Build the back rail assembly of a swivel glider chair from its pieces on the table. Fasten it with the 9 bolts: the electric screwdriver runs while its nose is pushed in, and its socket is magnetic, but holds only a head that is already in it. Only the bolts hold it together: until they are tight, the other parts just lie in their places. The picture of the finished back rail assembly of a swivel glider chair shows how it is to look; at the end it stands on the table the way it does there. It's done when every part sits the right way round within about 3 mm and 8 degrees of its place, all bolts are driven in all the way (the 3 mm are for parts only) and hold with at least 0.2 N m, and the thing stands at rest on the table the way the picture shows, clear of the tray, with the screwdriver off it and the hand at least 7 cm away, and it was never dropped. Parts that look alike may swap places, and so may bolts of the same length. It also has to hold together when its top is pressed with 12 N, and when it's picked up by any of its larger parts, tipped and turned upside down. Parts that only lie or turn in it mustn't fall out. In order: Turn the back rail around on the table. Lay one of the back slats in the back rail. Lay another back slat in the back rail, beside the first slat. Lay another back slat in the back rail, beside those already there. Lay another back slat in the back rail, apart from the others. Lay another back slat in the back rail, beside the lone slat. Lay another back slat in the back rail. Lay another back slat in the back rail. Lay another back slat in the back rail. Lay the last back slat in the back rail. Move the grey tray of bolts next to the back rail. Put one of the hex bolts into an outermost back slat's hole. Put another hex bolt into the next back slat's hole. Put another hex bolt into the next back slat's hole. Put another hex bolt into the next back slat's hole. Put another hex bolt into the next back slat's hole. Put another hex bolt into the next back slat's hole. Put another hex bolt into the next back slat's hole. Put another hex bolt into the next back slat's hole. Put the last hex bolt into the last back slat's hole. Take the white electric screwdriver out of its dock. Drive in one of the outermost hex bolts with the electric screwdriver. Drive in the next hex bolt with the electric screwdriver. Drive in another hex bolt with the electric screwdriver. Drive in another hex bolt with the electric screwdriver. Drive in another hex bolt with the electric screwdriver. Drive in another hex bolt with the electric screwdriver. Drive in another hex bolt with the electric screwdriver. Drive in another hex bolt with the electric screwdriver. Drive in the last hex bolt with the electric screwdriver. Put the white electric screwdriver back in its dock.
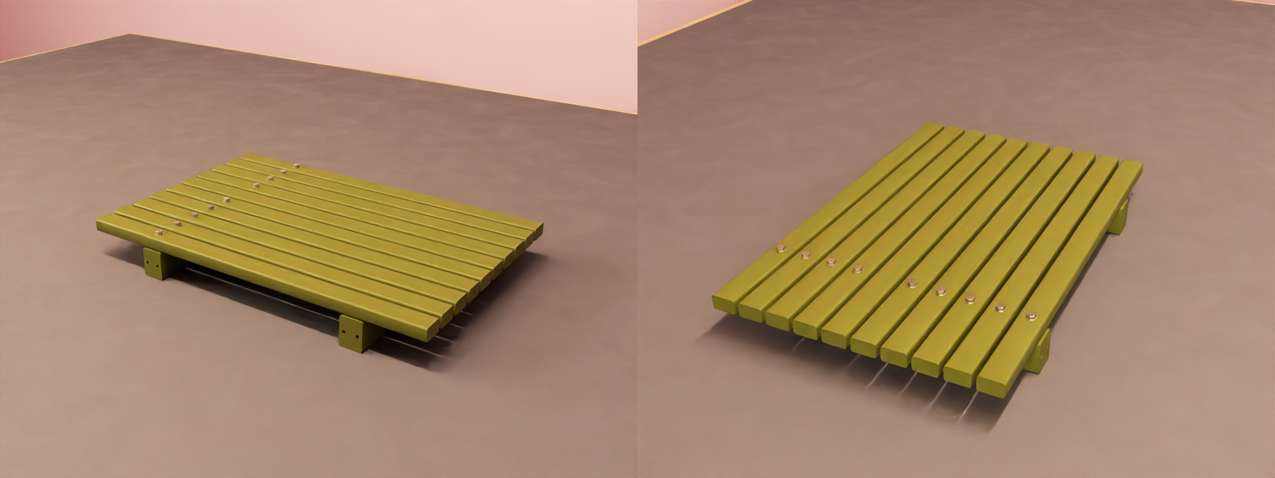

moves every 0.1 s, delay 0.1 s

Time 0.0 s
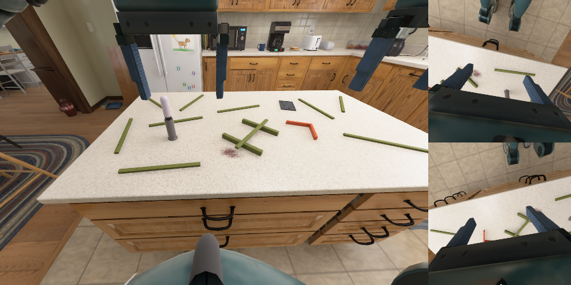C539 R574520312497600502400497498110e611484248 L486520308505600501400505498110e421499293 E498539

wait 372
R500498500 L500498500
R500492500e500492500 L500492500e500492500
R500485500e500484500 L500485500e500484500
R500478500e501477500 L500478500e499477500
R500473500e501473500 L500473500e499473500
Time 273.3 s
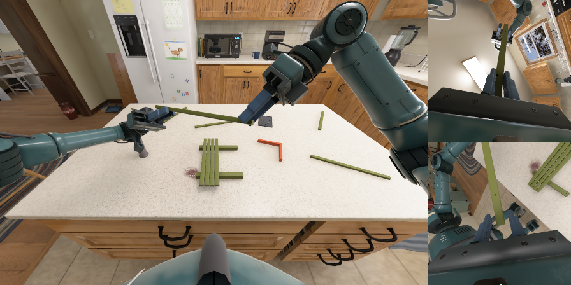C539 R517541319437576485550555567036e602546295 L467545349583449478551554566017e394545292 E500539

hold
hold
R499500500
hold
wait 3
R500500500500500500482
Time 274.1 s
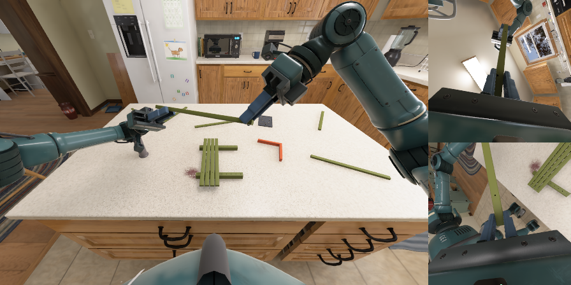C539 R517541319437576485550555567017e601546295 L467545349583449478551554566017e394545292 E500539

hold
hold
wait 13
L499500500500500500528
L498501500
L494504501
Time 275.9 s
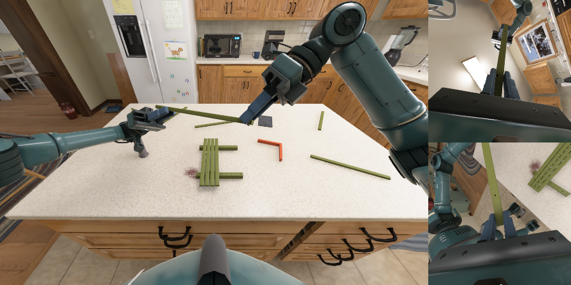C539 R517541319437576485550555567016e601546295 L466545349583449478551554566027e394545292 E500539

L486509502
R500501501 L479512504499499499500
R500503502500501500500 L473514506497499499500
R499509503502504499500e505500497 L473513506493498498500
R498517505504508497500 L478510505489496496500e490508490
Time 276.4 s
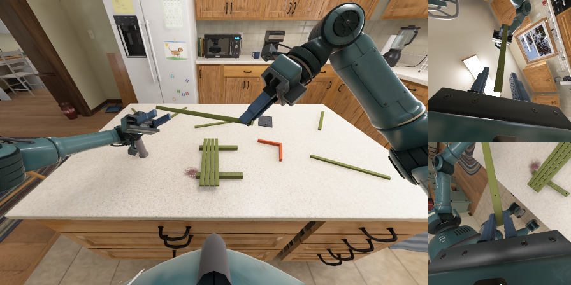C539 R517542320437577485551555566016e601546295 L458550350583448480551555566045e394548291 E500539

R496525508505511494500 L484506504483494493500
R495536511507515492500 L490501503478492492500
R495544513508518491500 L494501502475491491500
R495545513509519490500 L495499502475491491500
R495546513509520490500 L495501502474491491500
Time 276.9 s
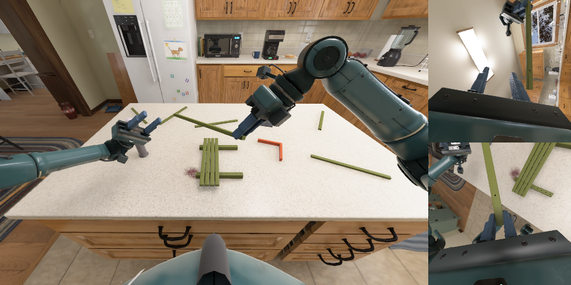C539 R516557324446584507571541557016e605547292 L450553353576436509552569551045e385550282 E500539

R494548514510520490500 L494502501474490490500e482495475
R495549514510520490500 L494502501474490490500
R497548514509519490500 L494502501474491491500
R497548514509519489500 L494503501474491491500
R497546512509519489500 L494503501474491491500
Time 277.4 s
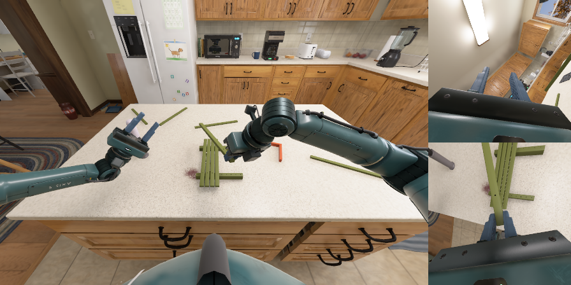C539 R514584332471588537594517531016e600554294 L447556353559439552558577524045e375550269 E500539

R497543510508517491500 L494504500475491491500
R499540508507514493500 L494504500475490490500
R500535507505510495500 L494505500474490490500
R501532505503506497500 L495505499474491490500
R501529503502503498500 L495505499474491490500
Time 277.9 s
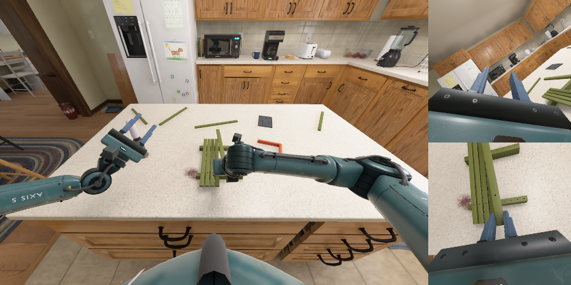C539 R513606337498585553600500504016e589564298 L444559352538464585570571499045e370547258 E500539

R500523502 L495507498473491491500
R500517501500500500500 L494507498474491491500
R501512501 L494508497474490490500e499486500
R501507501e500506499 L495508496473490490500
R500503500 L495508495473491490500e501485505
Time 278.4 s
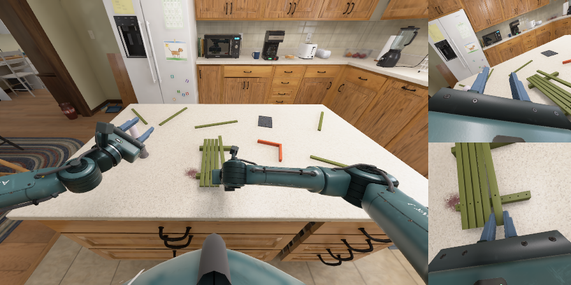C539 R513619338501584554600498501016e587569296 L441563350519504598583553482045e368543255 E500539

Re500505501 L496509494473491491500
L495506494473490491500e504483510
Re500503501 L496510493472491490500
L496507493473490490500e505482511
R500501500 L498509491475491491500
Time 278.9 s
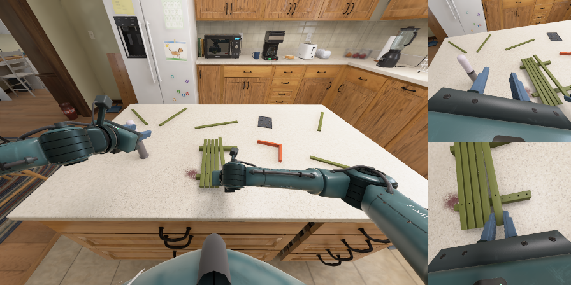C539 R513619338501584554600499501016e587570296 L439566346508548587594526477045e370536258 E500539

L498503493478492492500
L498505493481494493500
L498503496487495495500
L498502497492497497500
hold
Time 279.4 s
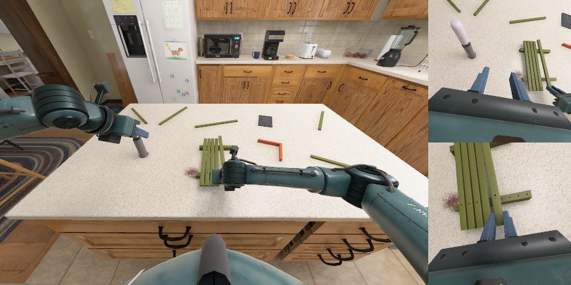C539 R513618338501584554600499501016e587569296 L438567342506576565599506484045e372529263 E500539

L500500500
hold
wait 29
R500501500
R500503500
R500505500
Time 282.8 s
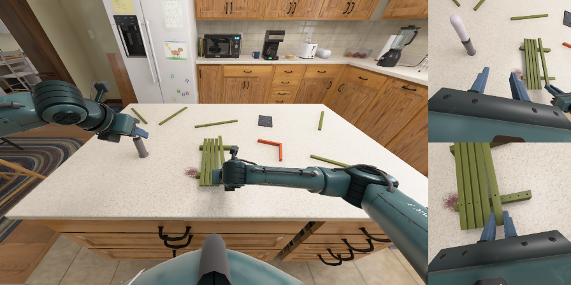C539 R513618338501584554600499501016e587569296 L438567342506577563599504485045e372529263 E500539

R500505501
R500505501501500499500
R499505501
R499505501
R500506500
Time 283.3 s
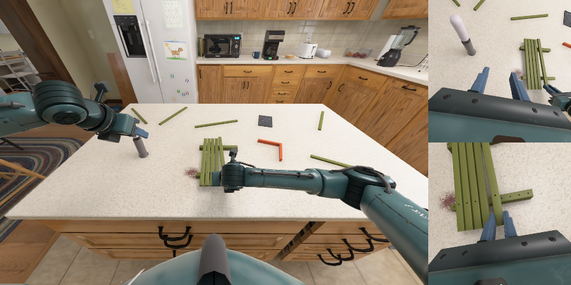C539 R513620338501584555600498501016e586570296 L438567342506577563599504485045e372529263 E500539

R500505500
R500504501
R500503501
R500504500
R500504499
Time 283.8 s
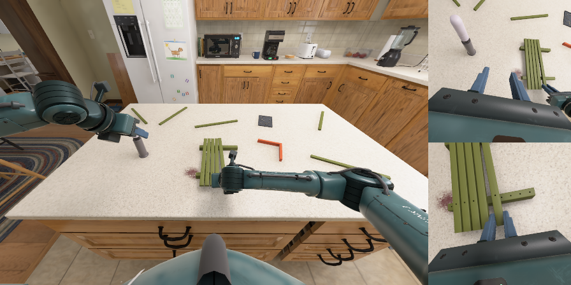C539 R513623339501583555600498501016e586571295 L438567342506577563599504485045e372529263 E500539

R500503499
R500500500500500500500
R500500500499500500500
hold
hold
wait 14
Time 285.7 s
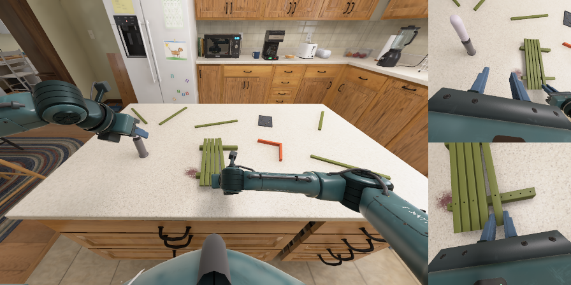C539 R513623339501583556600498501016e586572295 L438567342506577563599504485045e372529263 E500539

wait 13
R500501499498500499500
hold
R500501498
R500500498498500500500
hold
hold
